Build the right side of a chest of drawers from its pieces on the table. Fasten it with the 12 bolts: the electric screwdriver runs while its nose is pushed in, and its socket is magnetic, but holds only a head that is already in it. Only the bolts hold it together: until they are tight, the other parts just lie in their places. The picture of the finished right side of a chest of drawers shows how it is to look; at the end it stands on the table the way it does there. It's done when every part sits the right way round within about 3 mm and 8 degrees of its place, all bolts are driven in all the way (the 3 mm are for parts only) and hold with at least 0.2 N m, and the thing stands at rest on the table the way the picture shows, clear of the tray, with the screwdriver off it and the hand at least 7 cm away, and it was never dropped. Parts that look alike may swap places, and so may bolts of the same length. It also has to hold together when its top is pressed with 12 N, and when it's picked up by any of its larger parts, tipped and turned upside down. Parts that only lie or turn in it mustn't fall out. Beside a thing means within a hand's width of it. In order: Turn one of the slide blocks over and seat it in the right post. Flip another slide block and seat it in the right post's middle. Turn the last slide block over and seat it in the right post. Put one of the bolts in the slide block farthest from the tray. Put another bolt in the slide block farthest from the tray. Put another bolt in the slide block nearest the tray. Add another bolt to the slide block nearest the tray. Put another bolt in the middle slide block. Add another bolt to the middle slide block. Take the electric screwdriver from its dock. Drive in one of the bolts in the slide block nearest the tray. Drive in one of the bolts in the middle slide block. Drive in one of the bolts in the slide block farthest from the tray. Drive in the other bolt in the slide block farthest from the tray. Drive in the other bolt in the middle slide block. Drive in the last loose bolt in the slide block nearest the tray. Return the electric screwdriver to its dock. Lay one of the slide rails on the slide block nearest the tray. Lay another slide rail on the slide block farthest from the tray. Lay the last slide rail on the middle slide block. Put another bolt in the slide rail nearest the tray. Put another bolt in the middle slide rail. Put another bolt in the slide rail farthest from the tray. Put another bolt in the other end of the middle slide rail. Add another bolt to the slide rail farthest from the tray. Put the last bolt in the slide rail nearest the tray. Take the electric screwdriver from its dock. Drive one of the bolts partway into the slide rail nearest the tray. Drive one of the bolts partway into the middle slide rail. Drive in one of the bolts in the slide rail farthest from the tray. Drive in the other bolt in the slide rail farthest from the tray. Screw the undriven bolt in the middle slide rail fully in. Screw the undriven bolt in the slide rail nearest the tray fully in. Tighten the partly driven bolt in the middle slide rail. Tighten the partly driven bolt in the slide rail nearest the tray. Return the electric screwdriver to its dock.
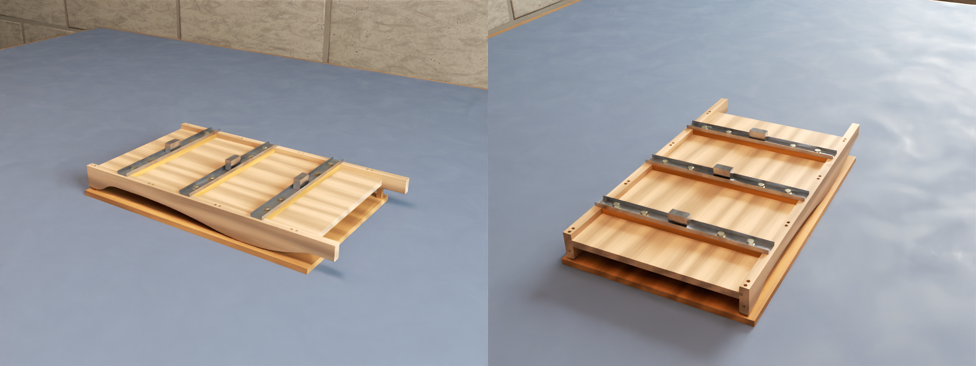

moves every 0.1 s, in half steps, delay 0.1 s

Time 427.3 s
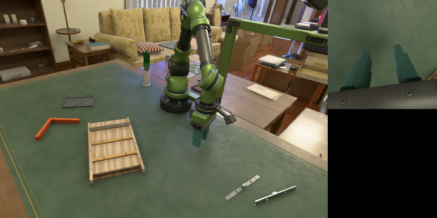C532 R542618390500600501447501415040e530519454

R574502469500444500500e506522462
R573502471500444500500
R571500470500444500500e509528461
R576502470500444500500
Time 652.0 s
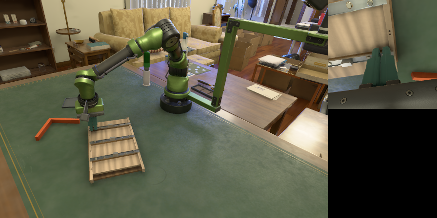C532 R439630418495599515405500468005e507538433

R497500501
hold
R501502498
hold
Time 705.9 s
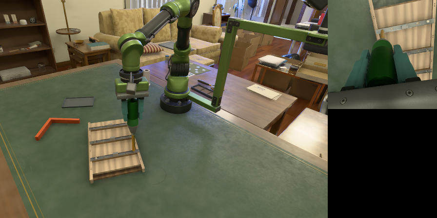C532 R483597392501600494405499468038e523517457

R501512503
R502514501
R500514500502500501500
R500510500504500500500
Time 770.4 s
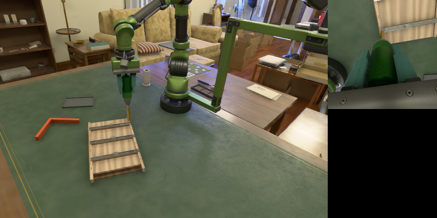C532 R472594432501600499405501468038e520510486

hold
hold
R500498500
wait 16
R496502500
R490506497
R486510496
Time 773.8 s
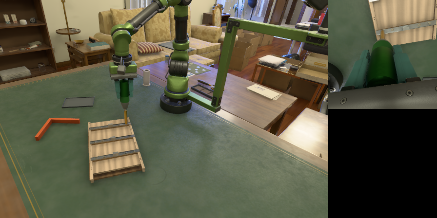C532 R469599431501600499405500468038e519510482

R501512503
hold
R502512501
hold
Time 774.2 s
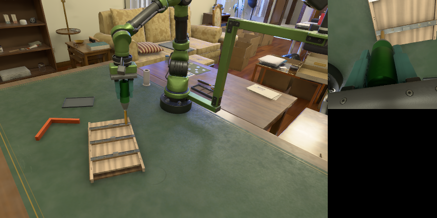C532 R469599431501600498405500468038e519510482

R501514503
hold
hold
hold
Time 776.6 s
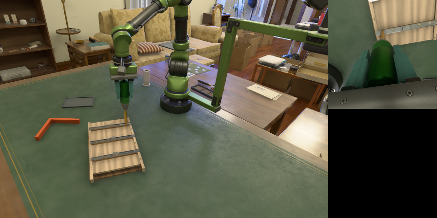C532 R469599431501600498405500468038e519510482

hold
hold
hold
hold
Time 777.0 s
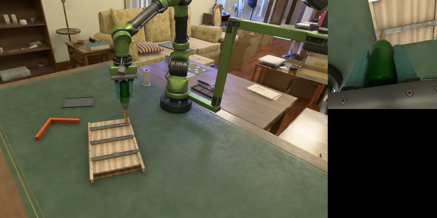C532 R469599431501600498405500468038e519510482

hold
hold
hold
hold
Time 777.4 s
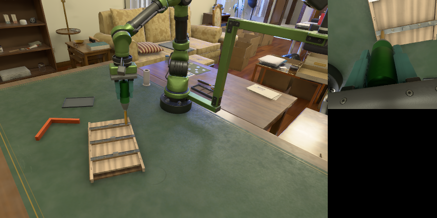C532 R469599431501600498405500468038e519510482

hold
hold
hold
hold
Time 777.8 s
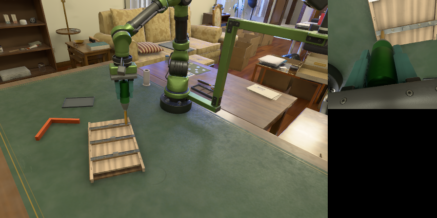C532 R469599431501600498405500468038e519510482

hold
hold
hold
hold
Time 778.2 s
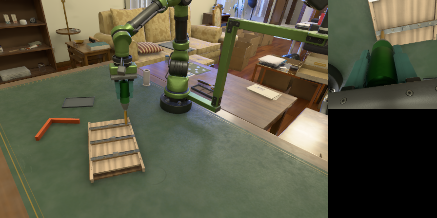C532 R469599431501600498405500468038e519510482

hold
hold
hold
hold
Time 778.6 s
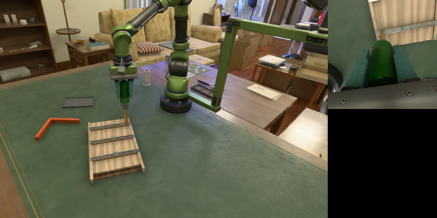C532 R469599431501600498405500468038e519510482

hold
hold
hold
hold
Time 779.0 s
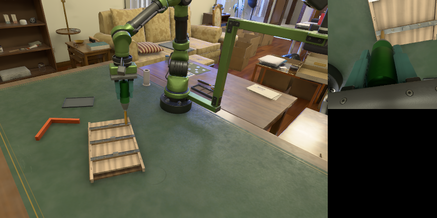C532 R469599431501600498405500468038e519510482

hold
hold
hold
hold
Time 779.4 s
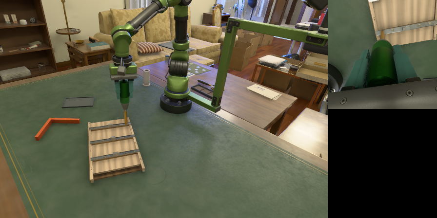C532 R469599431501600498405500468038e519510482

hold
hold
hold
hold
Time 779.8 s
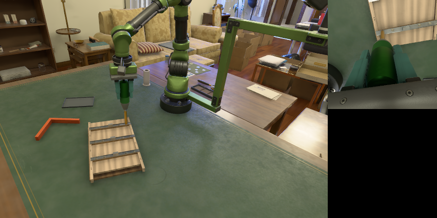C532 R469599431501600498405500468038e519510482

hold
hold
hold
hold
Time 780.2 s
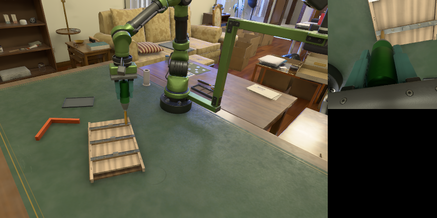C532 R469599431501600498405500468038e519510482

hold
hold
R499510502503500499500
R496506500503500495500
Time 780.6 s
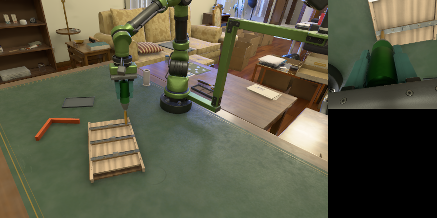C532 R469599431501600498405500468038e519510482

R492504498504500493500
R490506497504500493500
R489506498505500491500
R483506497505500487500
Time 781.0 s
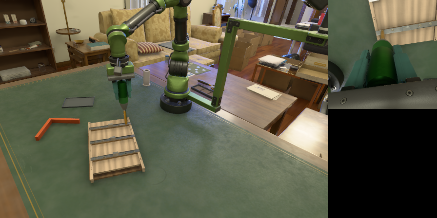C532 R467599430505600501405505468038e518511477

R481506496506500485500
R480506495507500483500
R480506495507500483500
R480508495507500483500
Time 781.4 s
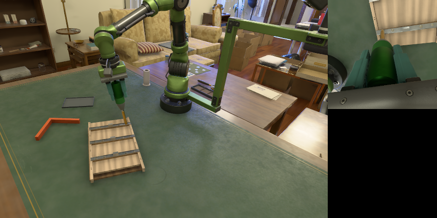C532 R463599429517598504407518468038e514514467

R482508494507500483500
R482508494506500485500
R482510494506500485500
R482510494506500485500
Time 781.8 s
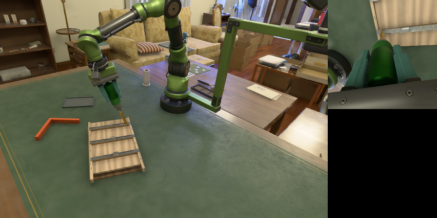C532 R459600428530595509410531469038e506519458

R484510495506500485500
R484508495505498487500
R488506497504500489500
R491500499502500492500
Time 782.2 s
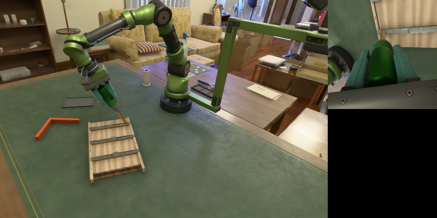C532 R455601426541590513415543470038e498525452

R493488505503500495500
R488470516
R481458533501500503500
R476450558497500510500
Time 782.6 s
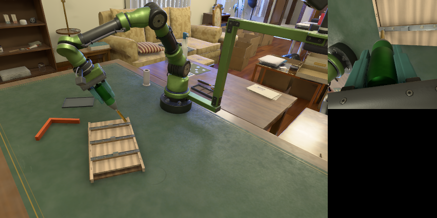C532 R453599428545588514416547471038e495527452

R474448580495502513500
R479452592495502516500
R484460595494502518500
R488464600494502518500
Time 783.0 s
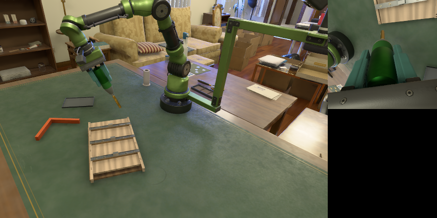C532 R448588444536593511412538471038e500519462

R491466602494502518500
R498470603496500519500
R505472603496500519500
R514476603495502516500
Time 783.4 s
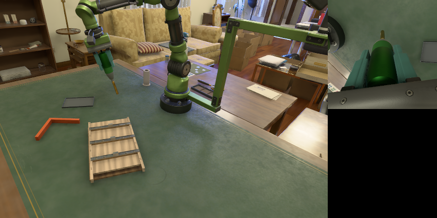C532 R446582463524597506408525471038e509512477

R518480603495502516500
R521482603495502516500
R526484601495502516500
R531486602496500514500
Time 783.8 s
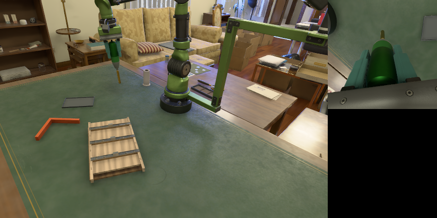C532 R450577489510600502405510471038e521510494

R534490601497500512500e558512559
R535492599
R537494596499500502500
R541494596
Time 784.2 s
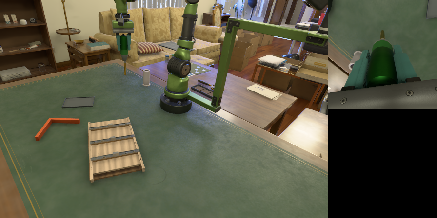C532 R457575511501600499404500471038e534512506

R548498593e535512523
R553500591
R558504587
R559510581
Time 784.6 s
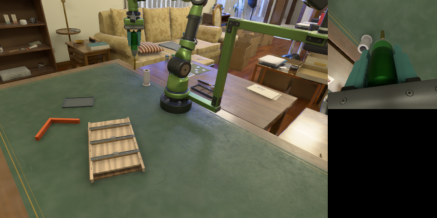C532 R468576532500600499404500471038e542515511

R557518568e536514514
R545530550
R530544532
R512556514
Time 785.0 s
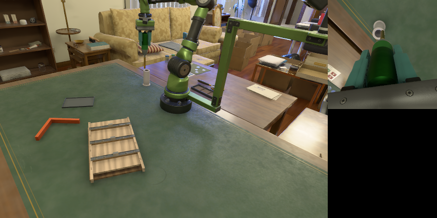C532 R479580547500600499404500471038e549518514

R502564504
R498564499e496506519
R499556497
R498542499
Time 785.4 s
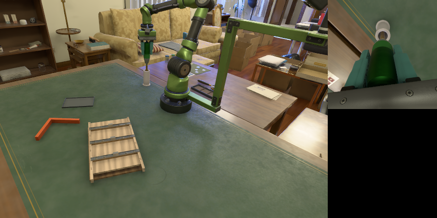C532 R481592549501600499404500471038e549519517

R500530500
R500520500
R500516500
R500516500
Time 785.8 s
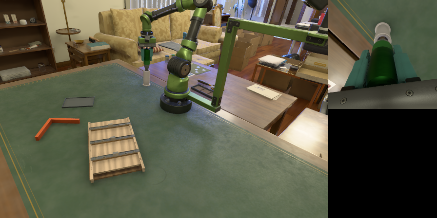C532 R481602549500600499404500471038e548519519

R500514500
R500508500
R499504502
hold
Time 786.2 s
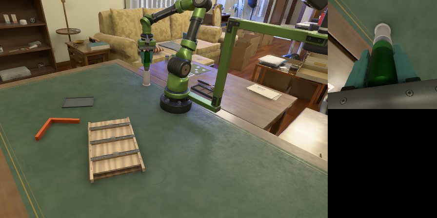C532 R481605549501600499404500471038e547519520

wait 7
R500500500500500500520
hold
hold
hold
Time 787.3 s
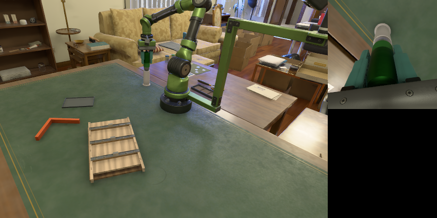C532 R481606549501600499404500471038e547519520

hold
hold
R500498500
R500488500
R502472501
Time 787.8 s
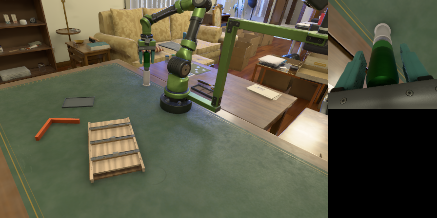C532 R481606549501600499404500471058e547519520

R502450501
R500432500e516498481
R498426499
R499434497
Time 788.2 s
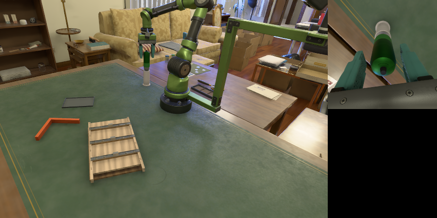C532 R481595549500600499404500471058e549518517

R501452498
R500472500
R500488500
hold
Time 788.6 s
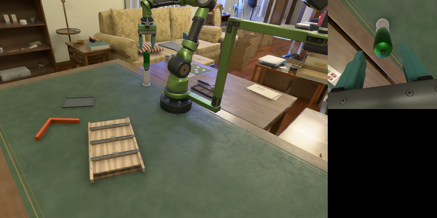C532 R481584549500600499404500471058e550518514

hold
hold
hold
hold
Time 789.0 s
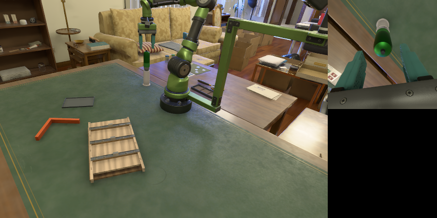C532 R481584549501600499404500471058e550518514

hold
hold
hold
hold
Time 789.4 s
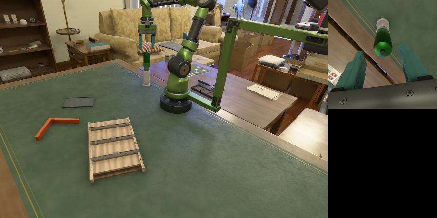C532 R481584549501600499404500471058e550518514

done
